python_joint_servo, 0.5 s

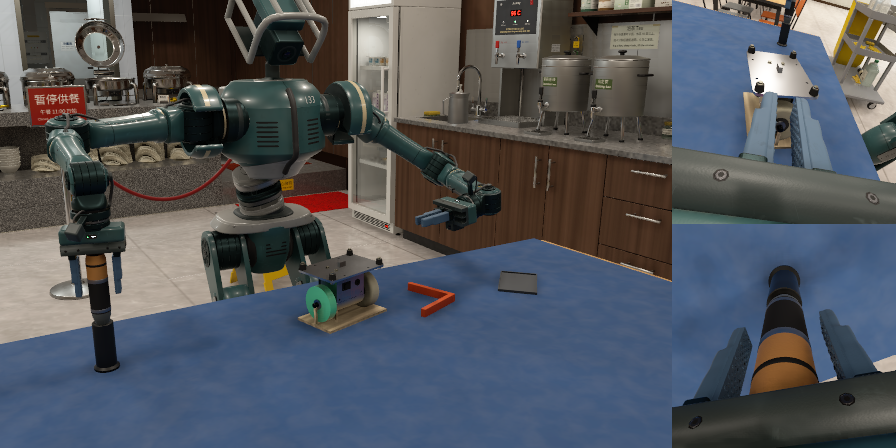R joints 82 80 -90 82 -90 82 16, 418 -545 164, 0 0 -100, -26 -97 0, 58. L joints 22 55 -31 89 -39 73 -92, 430 203 196, 0 -99 -12, -100 0 0, 13. Torso joints 407. Base. Camera 1632 -723 590, -84 48 -26, 50 87 -1
right.servo_j([1.436, 1.402, -1.570, 1.423, -1.572, 1.436, 0.281])
right.gripper.move(0.058)
left.servo_j([0.392, 0.952, -0.541, 1.548, -0.679, 1.277, -1.611])
left.gripper.move(0.013)
torso.move(0.407)
base.move(0.000, 0.000, 0.000)

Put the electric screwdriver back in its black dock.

right.servo_j([1.469, 1.408, -1.541, 1.432, -1.576, 1.498, 0.284])
left.servo_j([0.392, 0.953, -0.542, 1.548, -0.679, 1.277, -1.610])
